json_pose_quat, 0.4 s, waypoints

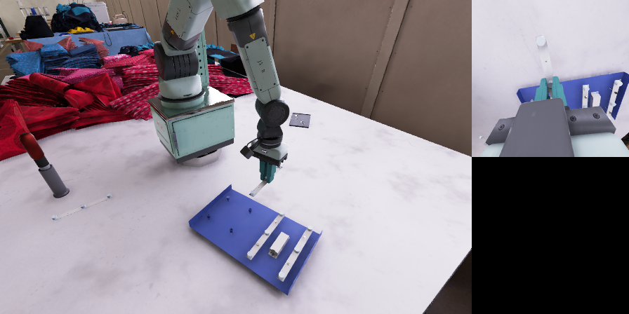R 363 65 88, 0 0 -100, 95 31 0, 12. Camera 772 -308 553, -69 44 -58, 56 83 -3
{"arm": {"position": [0.363, 0.065, 0.088], "rotation": [0.001, -0.585, -0.811, 0.000], "gripper": 0.012}}

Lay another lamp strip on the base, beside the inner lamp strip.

{"arm": {"position": [0.398, -0.024, 0.077], "rotation": [0.000, -0.586, -0.810, 0.001], "gripper": 0.004}}
